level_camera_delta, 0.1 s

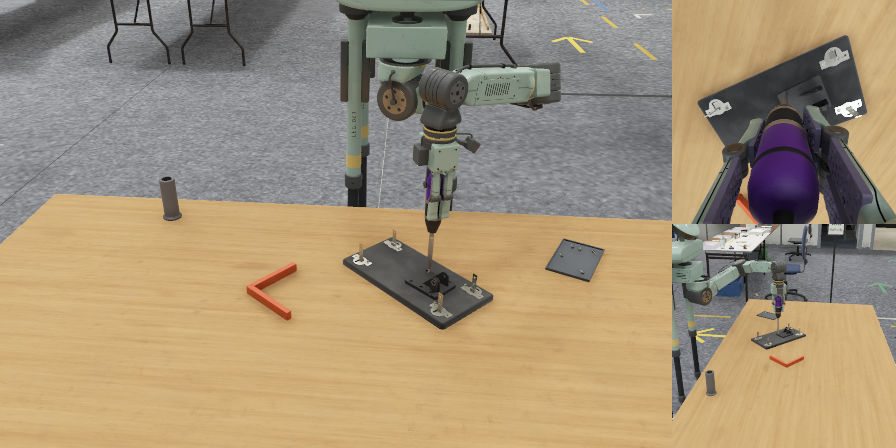R 194 605 1132, 0 100 0, 27 0 -96, 36. Base. Camera 788, 0 50 87, 100 1 0

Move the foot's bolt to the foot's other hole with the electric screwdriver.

R500504500500500500484 B500500500
